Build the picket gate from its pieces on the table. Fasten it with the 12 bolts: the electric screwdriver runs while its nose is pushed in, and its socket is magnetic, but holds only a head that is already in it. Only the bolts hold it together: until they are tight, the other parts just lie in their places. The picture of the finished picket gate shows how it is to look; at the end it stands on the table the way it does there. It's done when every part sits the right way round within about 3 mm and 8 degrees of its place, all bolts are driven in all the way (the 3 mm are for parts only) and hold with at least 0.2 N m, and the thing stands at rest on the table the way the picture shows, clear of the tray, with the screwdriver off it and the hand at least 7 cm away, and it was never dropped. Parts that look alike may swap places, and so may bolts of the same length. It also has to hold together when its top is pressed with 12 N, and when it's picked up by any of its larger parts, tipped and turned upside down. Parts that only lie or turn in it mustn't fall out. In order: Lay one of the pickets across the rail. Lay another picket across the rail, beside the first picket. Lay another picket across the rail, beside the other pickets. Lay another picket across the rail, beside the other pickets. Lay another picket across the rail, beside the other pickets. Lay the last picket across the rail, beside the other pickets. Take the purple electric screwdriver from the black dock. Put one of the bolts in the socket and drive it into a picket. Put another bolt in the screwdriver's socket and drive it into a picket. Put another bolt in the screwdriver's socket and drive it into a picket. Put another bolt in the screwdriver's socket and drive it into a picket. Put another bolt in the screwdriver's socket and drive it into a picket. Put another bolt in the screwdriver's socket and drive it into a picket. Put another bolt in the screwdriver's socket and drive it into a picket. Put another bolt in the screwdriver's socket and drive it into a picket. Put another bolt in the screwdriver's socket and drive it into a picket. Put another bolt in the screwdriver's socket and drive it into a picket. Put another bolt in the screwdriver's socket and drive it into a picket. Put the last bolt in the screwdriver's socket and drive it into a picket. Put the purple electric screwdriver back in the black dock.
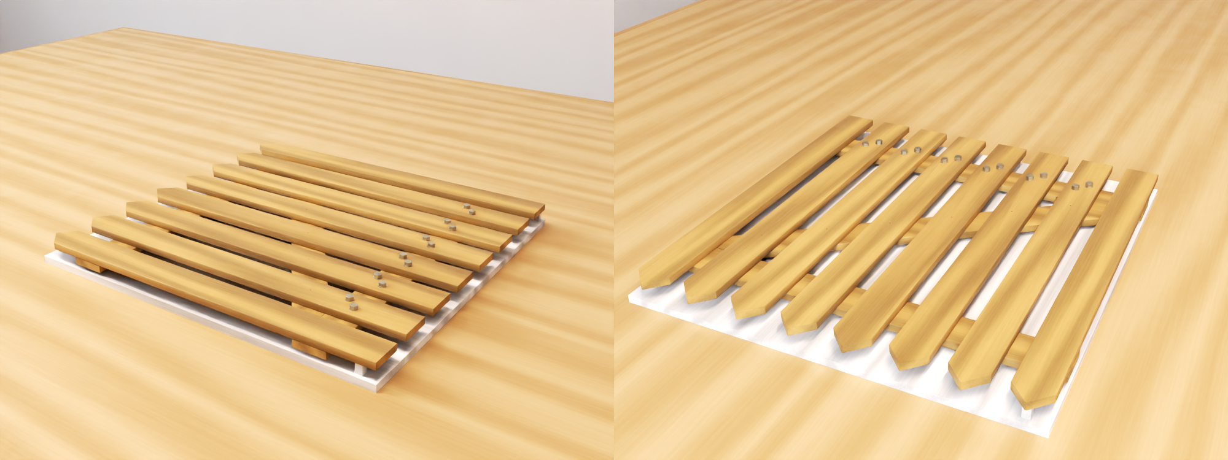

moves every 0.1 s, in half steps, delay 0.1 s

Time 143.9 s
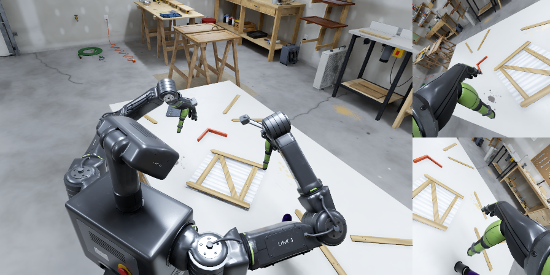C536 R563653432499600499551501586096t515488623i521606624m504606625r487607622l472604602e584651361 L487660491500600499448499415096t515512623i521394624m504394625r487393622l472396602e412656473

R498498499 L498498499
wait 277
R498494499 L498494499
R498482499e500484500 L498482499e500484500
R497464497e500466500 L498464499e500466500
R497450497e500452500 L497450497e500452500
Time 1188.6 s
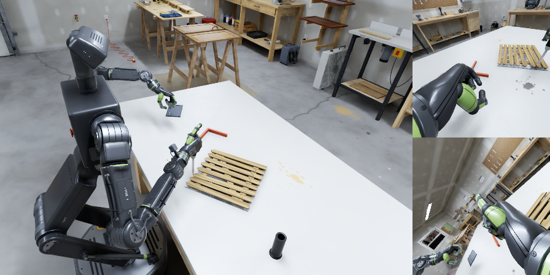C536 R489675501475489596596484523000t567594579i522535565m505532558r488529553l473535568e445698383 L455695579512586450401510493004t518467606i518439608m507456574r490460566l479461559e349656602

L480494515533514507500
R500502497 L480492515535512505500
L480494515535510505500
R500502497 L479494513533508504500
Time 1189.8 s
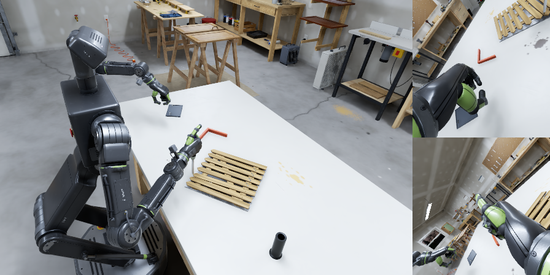C536 R488677501475489596596484523000t567594579i522535565m505532558r488529553l473535568e441700385 L445693588500600499401500512004t518467606i518439608m507456574r490460566l479461559e347648602

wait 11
R501500498
R501502498
R501504498
R501506498
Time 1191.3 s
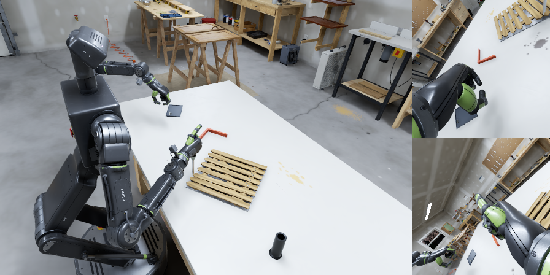C536 R489677501475489596596484523000t567594579i522535565m505532558r488529553l473535568e439702386 L445693588500600499401500512004t518467606i518439608m507456574r490460566l479461559e347648602

R501506498
R500508497
R501506498
R502502501
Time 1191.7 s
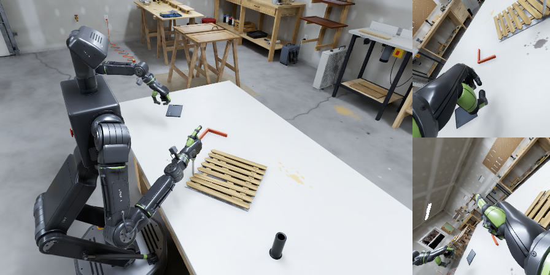C536 R489679502475489596596484523000t567594579i522535565m505532558r488529553l473535568e436704389 L445693588500600499401500512004t518467606i518439608m507456574r490460566l479461559e347648602

R503500505
R505500504
R505498504
R503500503
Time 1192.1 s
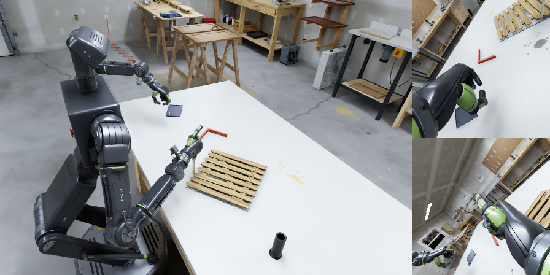C536 R489679503475489596596484523000t567594579i522535565m505532558r488529553l473535568e437704389 L445693588500600499401500512004t518467606i518439608m507456574r490460566l479461559e347648602

R502500501
hold
hold
hold
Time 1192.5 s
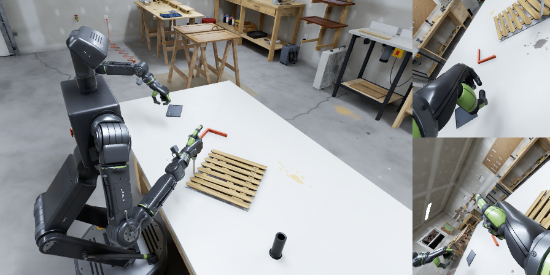C536 R490679503475489596596484523000t567594579i522535565m505532558r488529553l473535568e439704389 L445693588500600499401500512004t518467606i518439608m507456574r490460566l479461559e347648602

hold
hold
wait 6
R500498497
R500496497
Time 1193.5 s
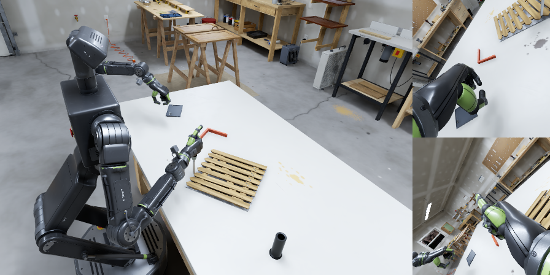C536 R490679503475489596596484523000t567594579i522535565m505532558r488529553l473535568e439704389 L445693588500600499401500512004t518467606i518439608m507456574r490460566l479461559e347648602

R501492496
R505488494500496500500
R512484492501490498500
R519484487501488496500e476526535
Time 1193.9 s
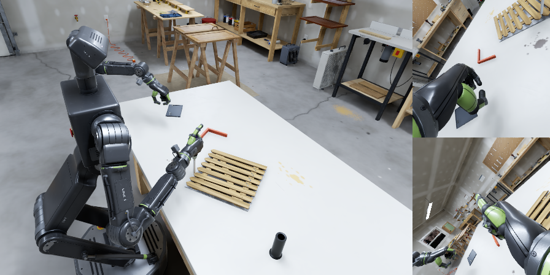C536 R490676503472488595595484526000t567594579i522535565m505532558r488529553l473535568e440704390 L445693587500600499401500512004t518467606i518439608m507456574r490460566l479461559e347648602

R521486481499490494500
R516492480498496493500i500502496
R506498487497506497500
R495502493497512503500
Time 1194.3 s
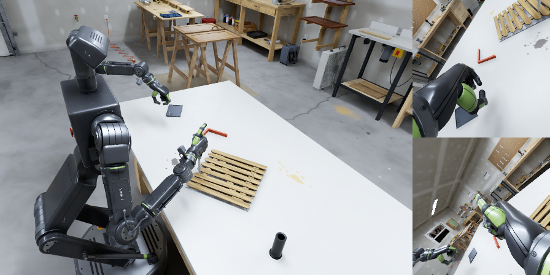C536 R494675500468490594594481530000t567594579i522535565m505532558r488529553l473535568e438706393 L445693588499600499401500512004t518467606i518439608m507456574r490460566l479461559e347648602

R490502497499512504500
R491504498501508506500
hold
R501502498
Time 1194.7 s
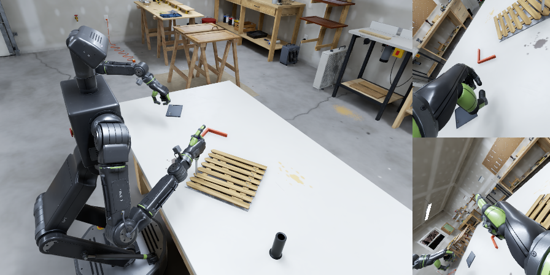C536 R492676499475489596596484523000t567594579i522535565m505532558r488529553l473535568e437703389 L445693588500600499401500512004t518467606i518439608m507456574r490460566l479461559e347648602

R501502498
hold
hold
R500500497
hold
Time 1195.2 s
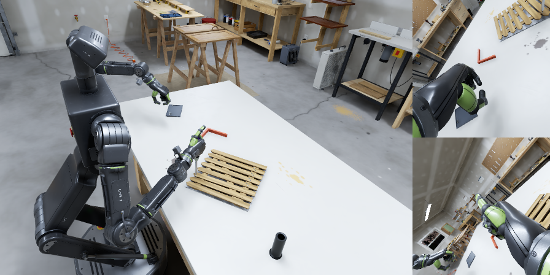C536 R492676499475489596596484523000t567594579i522535565m505532558r488529553l473535568e437704389 L445693588500600499401500512004t518467606i518439608m507456574r490460566l479461559e347648602

hold
hold
hold
hold
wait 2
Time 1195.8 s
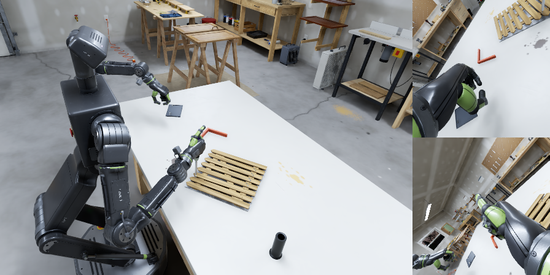C536 R492676499475489596596484523000t567594579i522535565m505532558r488529553l473535568e436704389 L445693588500600499401500512004t518467606i518439608m507456574r490460566l479461559e347648602

hold
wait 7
R501500498
R503502500
R503504500
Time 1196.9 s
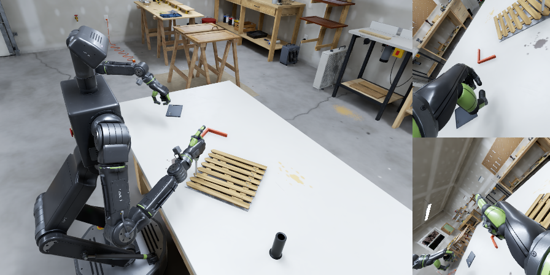C536 R492677499475489596596484523000t567594579i522535565m505532558r488529553l473535568e436704390 L445693588500600499401500512004t518467606i518439608m507456574r490460566l479461559e347648602

R501504498498500499500
R501504498
R500506497
R500508500
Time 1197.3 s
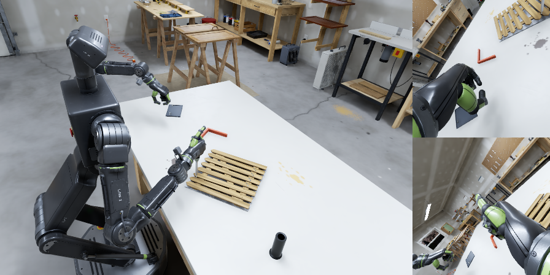C536 R493678500475489596596484523000t567594579i522535565m505532558r488529553l473535568e435705391 L445693588500600499401500512004t518467606i518439608m507456574r490460566l479461559e347648602

R502504501
R503500505
R505500507
R505500507
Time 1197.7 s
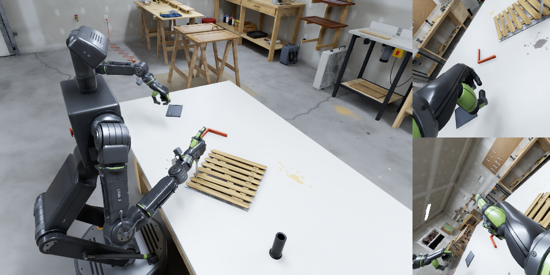C536 R493679500475489596596484523000t567594579i522535565m505532558r488529553l473535568e435706392 L445693588500600499401500512004t518467606i518439608m507456574r490460566l479461559e347648602

R505498504
R503498503
hold
hold
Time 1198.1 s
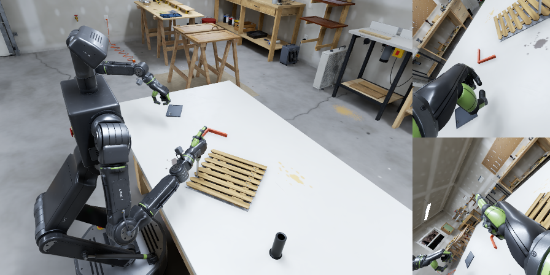C536 R494679502475489596596484523000t567594579i522535565m505532558r488529553l473535568e437706393 L445693588500600499401500512004t518467606i518439608m507456574r490460566l479461559e347648602

hold
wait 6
R500498497
R500496497
R504492495
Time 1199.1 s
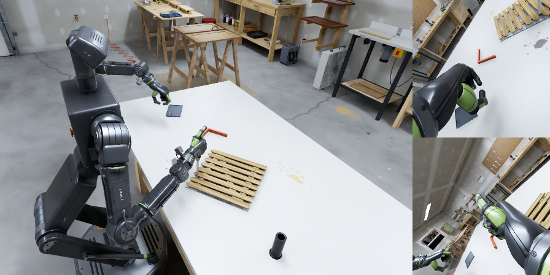C536 R494679502475489596596484523000t567594579i522535565m505532558r488529553l473535568e437706393 L445693588500600499401500512004t518467606i518439608m507456574r490460566l479461559e347648602

R509488492
R532486483
R557486472
R577490462
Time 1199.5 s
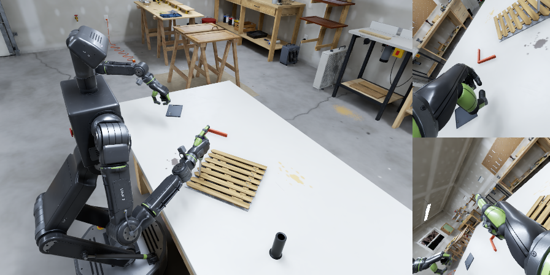C536 R501676499475489596596484523000t567594579i522535565m505532558r488529553l473535568e441705392 L445693588500600499401500512004t518467606i518439608m507456574r490460566l479461559e347648602

R592494457
R599496455
R602496454
R602496454e559490517
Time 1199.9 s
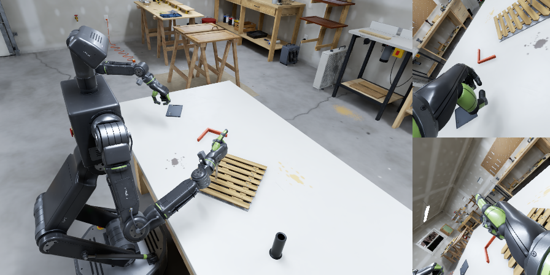C536 R518676491475489596596484523000t567594579i522535565m505532558r488529553l473535568e446706396 L445693588500600499401500512004t518467606i518439608m507456574r490460566l479461559e347648602

R601496456
R597496458
R588496459
R569498466
